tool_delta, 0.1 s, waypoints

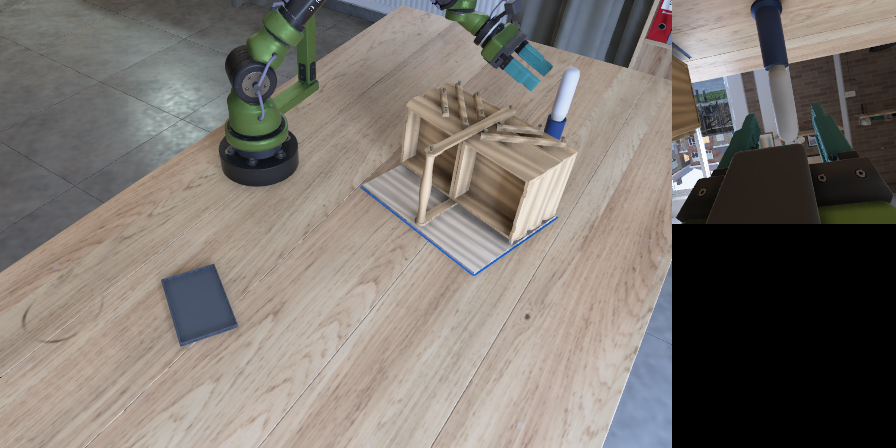R 432 605 1089, 74 44 -51, 57 0 82, 64. Camera 1533, 0 69 72, 100 -1 0

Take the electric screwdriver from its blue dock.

R500500499500500500500
